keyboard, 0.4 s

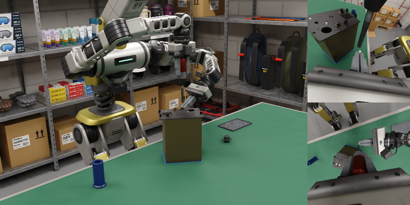R 106 336 1497, 0 100 0, 81 0 59, 33. L 115 497 1511, -68 53 -50, -59 0 81, 2. Base. Camera 1420, -1 30 95, 100 4 0

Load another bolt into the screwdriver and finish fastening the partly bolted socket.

R> f1 w1 x10 L> a1 f1 s1 x2
